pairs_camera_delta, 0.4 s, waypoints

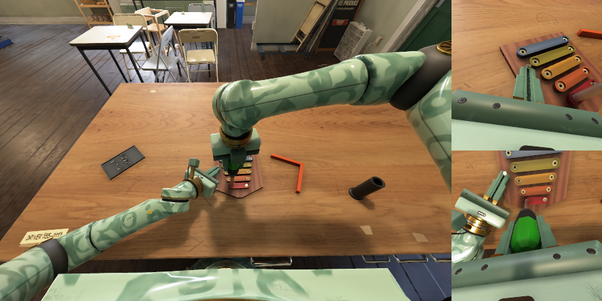R 22 43 436, 0 60 80, 98 -15 11, 34. L -36 77 587, 49 -28 83, 83 45 -34, 3. Base. Camera 542, 0 -60 -80

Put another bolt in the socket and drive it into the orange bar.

R: position x=+0 y=+3 z=+5 rotation rx=+0.0 ry=-0.1 rz=+0.1 grip=-34 | L: position x=+0 y=+2 z=+3 rotation rx=-0.5 ry=-0.2 rz=+0.2 grip=-2
